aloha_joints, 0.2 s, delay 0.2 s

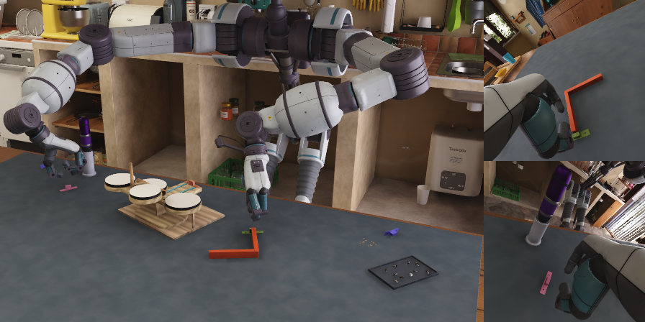R joints 119 57 -113 66 125 -96 -138, 675 -526 816, 0 0 -100, -78 62 0, 11, tips 24 36 134, 26 80 135, 9 54 93. L joints 121 39 -113 113 48 -85 118, 713 146 824, -1 1 -100, -83 -56 0, 11, tips 24 -36 133, 26 -80 135, 9 -54 92. Torso joints 411. Base. Camera 2038 649 1547, -86 -35 -37, -38 93 0
[2.109, 0.676, -1.978, 1.975, 0.831, -1.483, 2.055, 0.09, 0.024, -0.036, 0.133, 0.026, -0.080, 0.135, 0.009, -0.054, 0.092, 2.068, 0.997, -1.968, 1.148, 2.184, -1.673, -2.413, 0.09, 0.024, 0.036, 0.134, 0.026, 0.080, 0.135, 0.009, 0.054, 0.093, 0.411, 0.000, 0.000, 0.000]

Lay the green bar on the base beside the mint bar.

[2.121, 0.734, -2.008, 2.014, 0.752, -1.311, 1.855, 0.10, 0.024, -0.035, 0.133, 0.026, -0.081, 0.135, 0.009, -0.054, 0.093, 2.061, 0.993, -1.969, 1.142, 2.184, -1.671, -2.417, 0.09, 0.024, 0.036, 0.134, 0.026, 0.081, 0.135, 0.009, 0.054, 0.093, 0.414, 0.000, 0.000, 0.000]
